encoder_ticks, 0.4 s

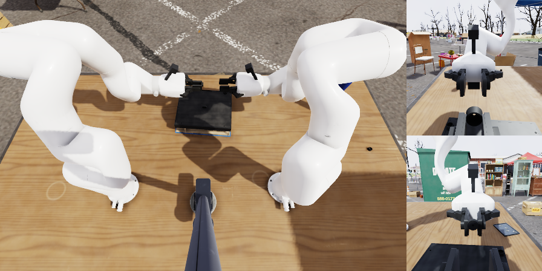R joints 39 24 -42 137 96 104 -154, 449 -93 183, 1 100 0, 100 -1 0, 30. L joints 9 18 0 136 97 85 -155, 448 30 180, 0 -100 -2, -100 0 0, 15. Head 0 63. Camera -97 0 788, 45 0 -89, 0 -100 0
2488,2318,1569,3606,3142,3235,294,30,2150,2258,2047,3596,3155,3019,287,15,2047,2765

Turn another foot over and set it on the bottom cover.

2500,2183,1489,3696,3049,3109,309,30,2205,2076,2050,3677,3049,2772,428,0,2046,2765
